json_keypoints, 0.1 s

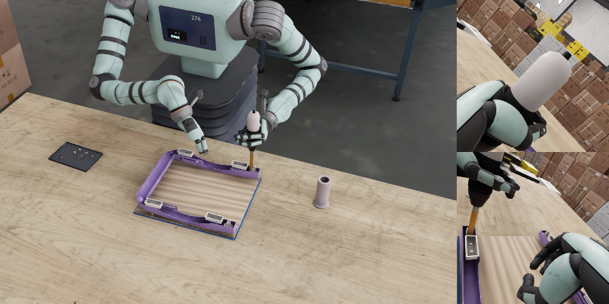R 378 172 118, -15 21 -97, 72 69 4, 3, tips 15 28 90, 15 51 92, 6 36 62. L 357 275 182, 71 -70 3, -70 -71 3, 0, tips 13 -31 102, 17 -37 103, 4 -36 101. Base. Camera 1477 688 1132, -71 -28 -64, -37 93 1
{"right": {"points": [396.0, 146.3, 233.8, 369.8, 164.2, 117.5, 386.1, 179.9, 118.4], "thumb": [14.8, 28.3, 90.2], "index": [15.0, 50.7, 91.7], "middle": [5.5, 36.4, 62.2]}, "left": {"points": [272.1, 358.9, 178.5, 350.3, 267.5, 181.9, 364.4, 281.6, 181.3], "thumb": [12.6, -31.2, 101.8], "index": [17.0, -36.6, 103.1], "middle": [3.5, -35.5, 100.9]}, "base": [0.0, 0.0, 0.000]}

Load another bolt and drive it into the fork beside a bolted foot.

{"right": {"points": [395.8, 146.2, 233.9, 369.7, 164.2, 117.6, 386.1, 179.8, 118.5], "thumb": [14.8, 28.3, 90.3], "index": [14.5, 51.2, 92.1], "middle": [4.7, 36.4, 62.2]}, "left": {"points": [271.0, 358.8, 177.1, 349.3, 267.4, 179.9, 363.4, 281.6, 179.2], "thumb": [18.4, -49.0, 94.9], "index": [15.2, -16.3, 90.0], "middle": [3.7, -35.2, 100.9]}}
